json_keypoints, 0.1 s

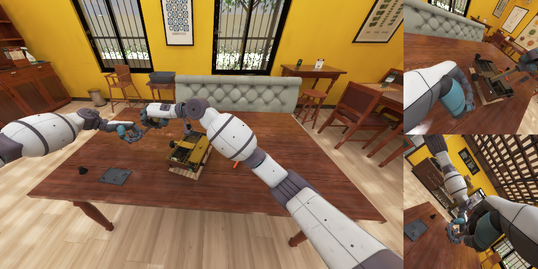R 739 237 319, 37 56 -74, -7 81 58, 22, tips 21 31 152, 33 75 154, 9 73 154. L 773 346 184, -44 -65 -61, -88 44 17, 0, tips 24 -49 133, 28 -65 136, 9 -56 79. Base. Head 0 38. Camera 215 0 665, 79 0 -62, 0 -100 0
{"right": {"points": [695.6, 169.6, 408.5, 741.0, 219.6, 307.0, 737.9, 254.0, 331.5], "thumb": [21.2, 31.1, 152.5], "index": [33.2, 74.6, 153.8], "middle": [8.7, 73.1, 153.8]}, "left": {"points": [825.9, 424.8, 257.5, 763.8, 350.8, 185.6, 781.4, 342.0, 182.2], "thumb": [24.2, -48.7, 133.3], "index": [27.7, -65.4, 135.7], "middle": [9.1, -56.0, 78.6]}, "base": [0.0, 0.0, 0.000], "head": [0.000, 0.664]}

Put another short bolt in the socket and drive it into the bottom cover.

{"right": {"points": [696.8, 178.2, 399.9, 739.9, 237.0, 303.7, 737.1, 258.6, 319.4], "thumb": [24.1, 52.1, 147.1], "index": [30.5, 60.4, 148.6], "middle": [8.5, 69.2, 152.5]}, "left": {"points": [823.5, 419.5, 262.8, 762.9, 342.6, 192.8, 780.8, 334.3, 189.3], "thumb": [25.3, -54.4, 130.2], "index": [27.7, -62.3, 134.4], "middle": [9.1, -56.4, 78.0]}, "base": [0.0, 0.1, 0.000], "head": [-0.002, 0.666]}
